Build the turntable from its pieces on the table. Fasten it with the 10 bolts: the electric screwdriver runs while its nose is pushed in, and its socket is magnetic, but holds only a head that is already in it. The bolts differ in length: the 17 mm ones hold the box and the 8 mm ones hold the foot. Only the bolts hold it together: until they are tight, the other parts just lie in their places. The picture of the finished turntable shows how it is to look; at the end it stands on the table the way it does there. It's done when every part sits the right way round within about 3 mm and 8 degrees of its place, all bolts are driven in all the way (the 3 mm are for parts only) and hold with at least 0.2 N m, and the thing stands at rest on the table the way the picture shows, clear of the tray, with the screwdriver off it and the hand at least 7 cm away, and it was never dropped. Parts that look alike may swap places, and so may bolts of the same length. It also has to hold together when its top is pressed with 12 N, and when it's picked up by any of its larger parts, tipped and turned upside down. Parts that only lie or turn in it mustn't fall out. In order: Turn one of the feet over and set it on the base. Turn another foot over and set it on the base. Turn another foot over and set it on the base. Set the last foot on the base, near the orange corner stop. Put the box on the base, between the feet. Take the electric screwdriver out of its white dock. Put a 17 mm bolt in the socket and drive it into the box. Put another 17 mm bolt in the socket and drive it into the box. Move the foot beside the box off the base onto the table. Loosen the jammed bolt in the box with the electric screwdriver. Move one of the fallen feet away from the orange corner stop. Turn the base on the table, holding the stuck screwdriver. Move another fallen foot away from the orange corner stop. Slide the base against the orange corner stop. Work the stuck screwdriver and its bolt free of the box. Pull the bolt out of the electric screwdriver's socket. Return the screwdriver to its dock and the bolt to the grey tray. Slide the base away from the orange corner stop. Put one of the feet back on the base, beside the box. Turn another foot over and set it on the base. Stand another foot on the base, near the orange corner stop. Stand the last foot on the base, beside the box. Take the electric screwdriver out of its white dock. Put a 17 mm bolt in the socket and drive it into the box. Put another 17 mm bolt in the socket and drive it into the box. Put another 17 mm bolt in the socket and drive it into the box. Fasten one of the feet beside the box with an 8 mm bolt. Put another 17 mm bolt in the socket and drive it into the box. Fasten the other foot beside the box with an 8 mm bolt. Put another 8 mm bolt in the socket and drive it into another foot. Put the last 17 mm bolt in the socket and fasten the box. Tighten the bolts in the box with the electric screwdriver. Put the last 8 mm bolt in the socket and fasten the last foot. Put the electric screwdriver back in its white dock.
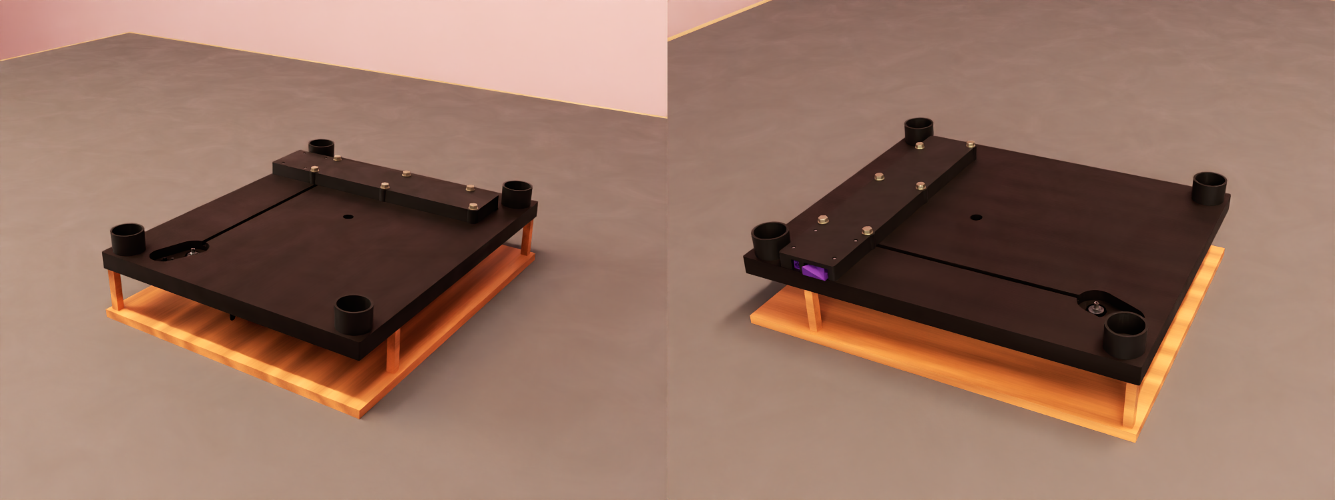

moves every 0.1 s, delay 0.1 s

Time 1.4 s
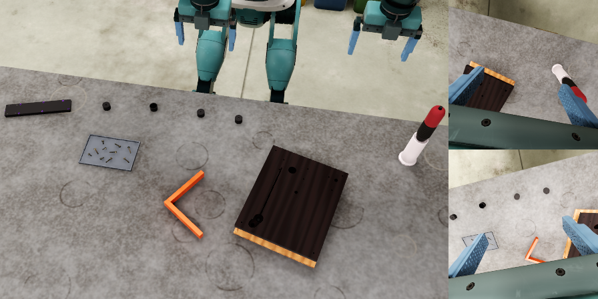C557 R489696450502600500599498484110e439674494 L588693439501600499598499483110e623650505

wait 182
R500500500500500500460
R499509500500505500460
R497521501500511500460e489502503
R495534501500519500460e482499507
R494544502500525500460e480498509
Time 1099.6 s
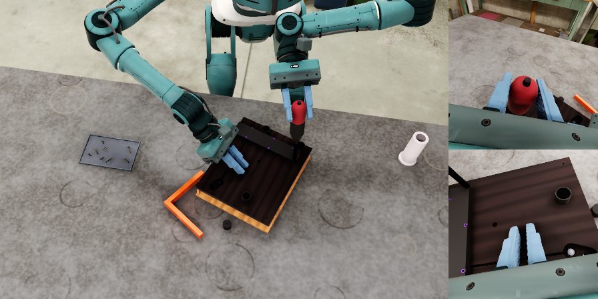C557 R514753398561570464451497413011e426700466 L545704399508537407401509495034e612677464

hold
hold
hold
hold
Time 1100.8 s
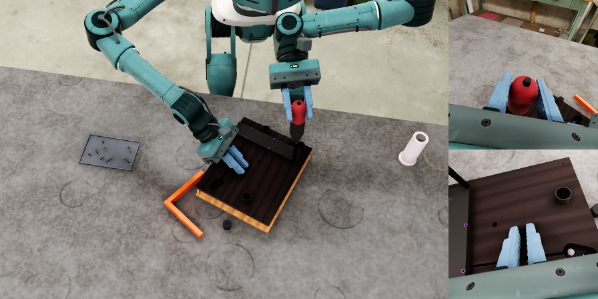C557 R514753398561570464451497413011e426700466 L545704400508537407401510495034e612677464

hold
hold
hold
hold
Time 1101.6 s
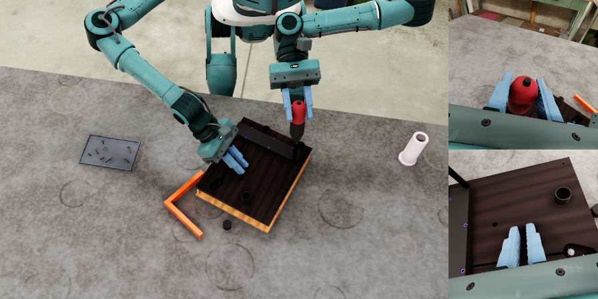C557 R514753398561570464451497413011e426700466 L545704400508537407401510495034e612677464

hold
hold
hold
hold
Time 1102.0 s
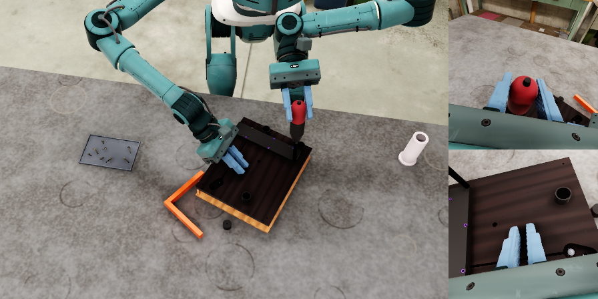C557 R514753398561570464451497413011e426700466 L545704400508537407401509495034e612677464

hold
hold
hold
hold
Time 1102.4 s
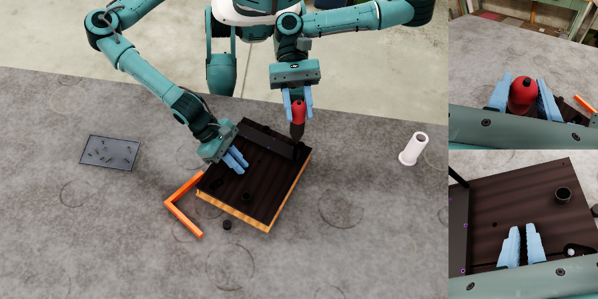C557 R514753398561570464451497413011e426700466 L545704400508537407401510495034e612677464

hold
hold
hold
hold
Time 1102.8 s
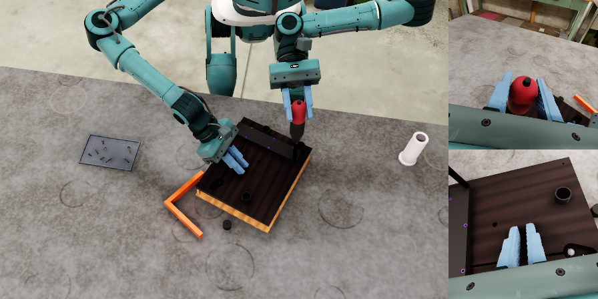C557 R514753398561570464451497413011e426700466 L545704400508537407401509495034e612677464

hold
hold
hold
L496503504
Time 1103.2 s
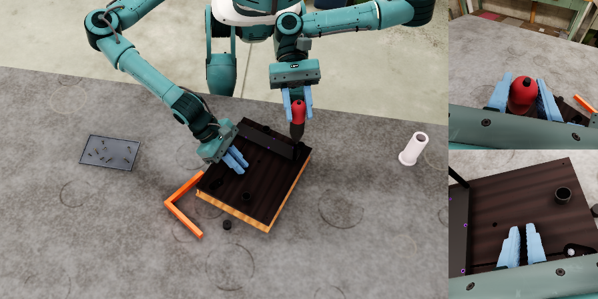C557 R514753398561570464451497413011e426700466 L545704400508537407401509495034e612677464

L495503504502501498500
L494503505
L494503505501501498500
hold
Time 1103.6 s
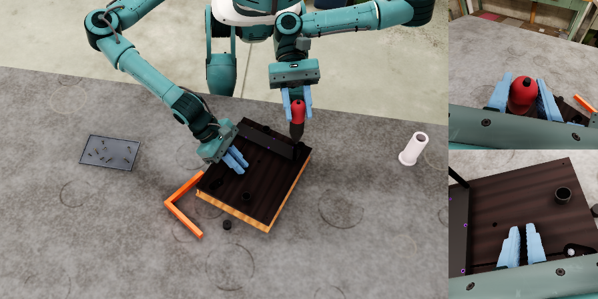C557 R514753398561570464451497413011e426700466 L544704400508536407401510495034e611677463

L495503505502501498500
hold
hold
hold
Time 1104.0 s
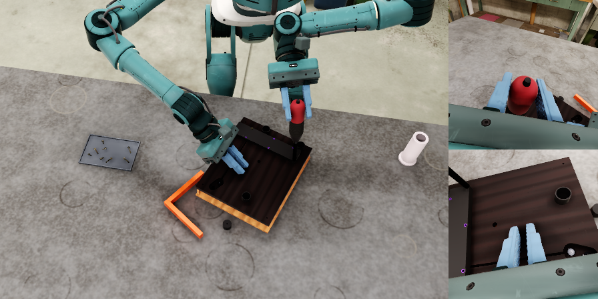C557 R514753398561570464451497413011e426700466 L544704400508536407401510495034e611677463

hold
hold
hold
hold
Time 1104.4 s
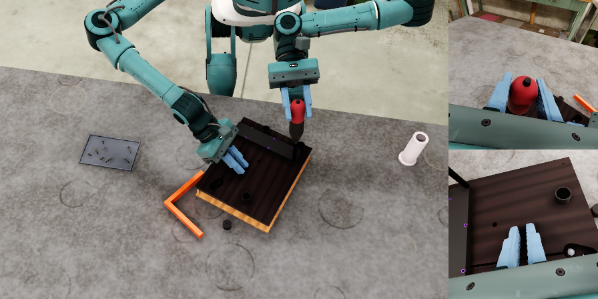C557 R514753398561570464451498413011e426700466 L544704400508536407401510495034e611677463

hold
hold
hold
hold
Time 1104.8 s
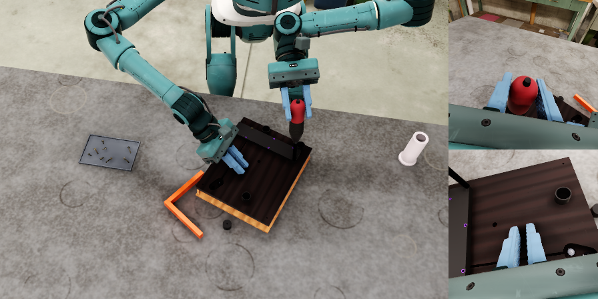C557 R514753398561570464451497413011e426700466 L544704400508536407401510495034e611677463

hold
hold
hold
hold
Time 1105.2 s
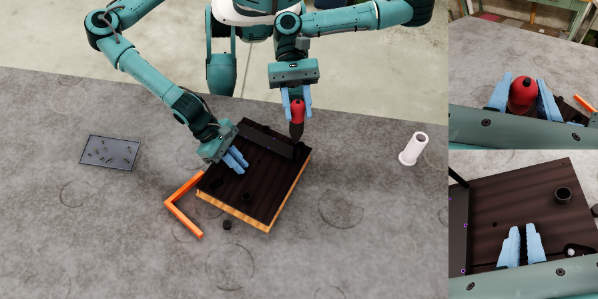C557 R514753398561570464451497413011e426700466 L544704400508536407401510495034e611677463

hold
hold
hold
hold
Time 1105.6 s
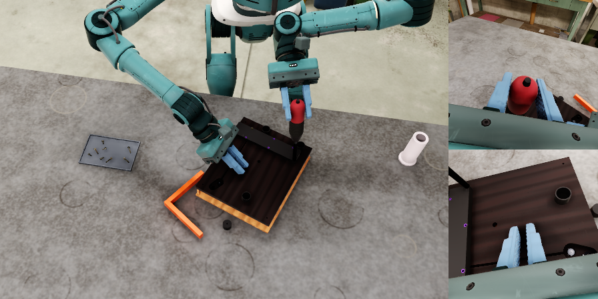C557 R514753398561570464451497413011e426700466 L544704400508536407401510495034e611677463

hold
hold
hold
hold
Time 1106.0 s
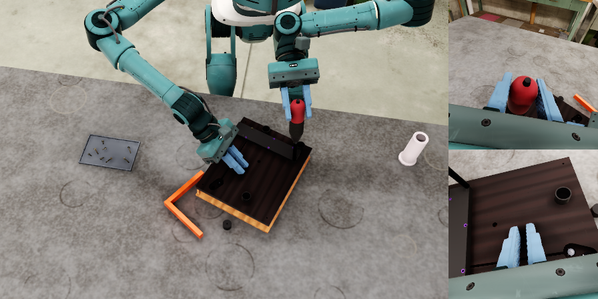C557 R514753398561570464451497413011e426700466 L544704400508536407401510495034e611677463

hold
hold
hold
hold
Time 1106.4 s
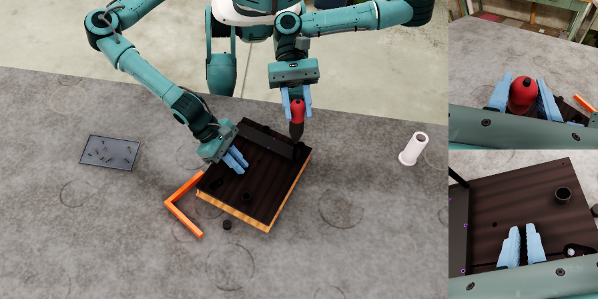C557 R514753398561570464451497413011e426700466 L544704400508536407401510495034e611677463

hold
hold
hold
hold
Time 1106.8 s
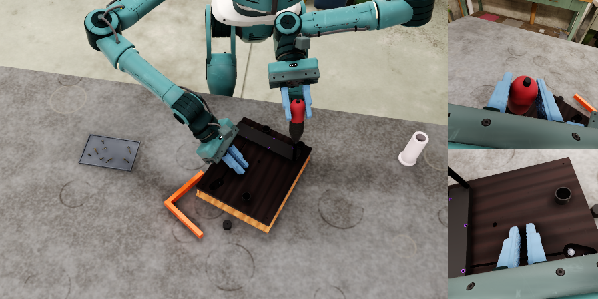C557 R514753398561570464451497413011e426700466 L544704400508536407401510495034e611677463

hold
hold
hold
hold
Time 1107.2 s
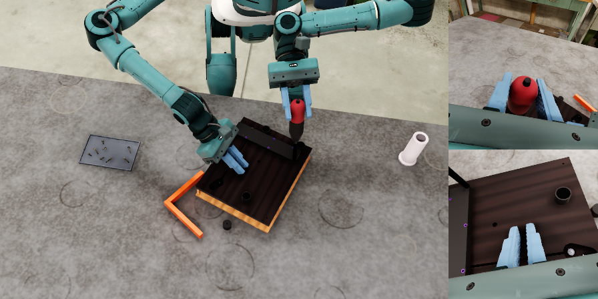C557 R514753398561570464451497413011e426700466 L544704400508536407401510495034e611677463

hold
hold
hold
hold
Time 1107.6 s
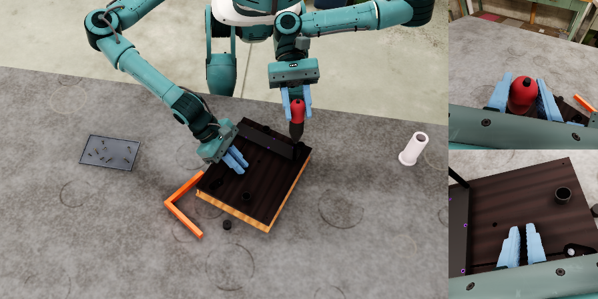C557 R514753398561570464451497413011e426700466 L544704400508536407401510495034e611677463

hold
hold
hold
hold
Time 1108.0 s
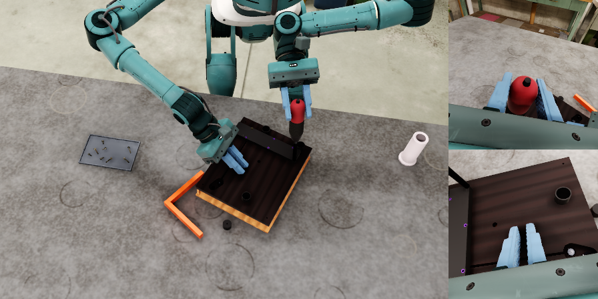C557 R514753398561570464451497413011e426700466 L544704400508536407401510495034e611677463

hold
hold
hold
hold
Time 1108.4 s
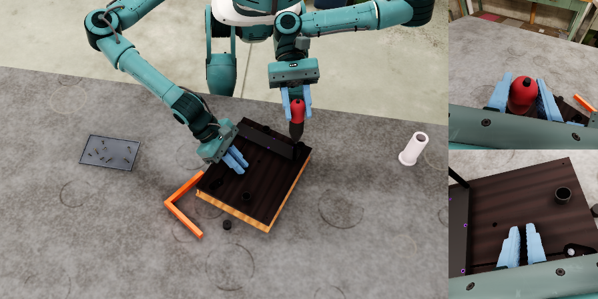C557 R514753398561570464451497413011e426700466 L544704400508536407401510495034e611677463

R495526501 L496503502
R495524501 L497503500503501498500
R495523500 L498503498
R495522500 L498502498
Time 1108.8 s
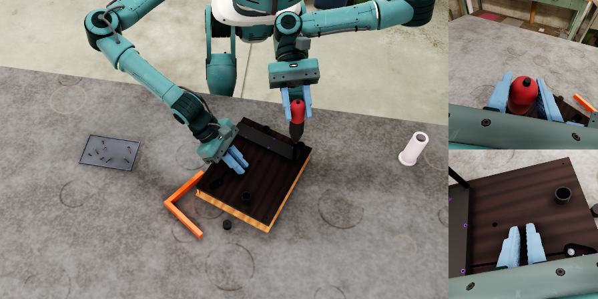C557 R514753398561570464451498413011e426700466 L544704400508537408401510496034e612677464

R495521500 L498502499502500498500
R495520500
R495519501
hold
